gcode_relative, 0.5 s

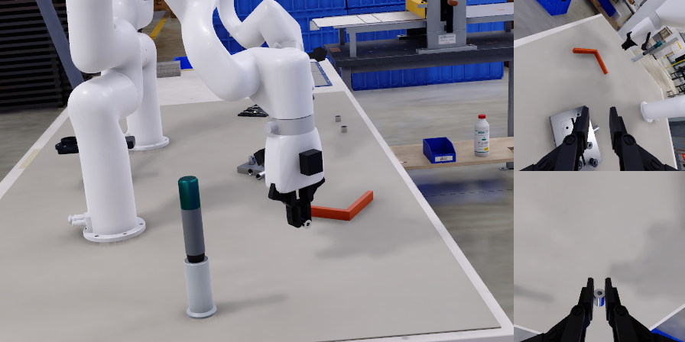R 426 -541 91, 1 2 -100, 83 56 2, 15. L 466 -9 172, 0 -87 -50, -71 -35 61, 28. Camera 347 -1870 588, 1 95 -30, 100 -3 -7

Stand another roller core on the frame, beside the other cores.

T1 G91 G1 X6.6 Y64.9 Z90.1 A3.8 B3.5 C-33.2 S0.0
T2 G91 G1 X5.1 Y-17.6 Z-4.8 A0.0 B0.1 C-0.2 S28.1
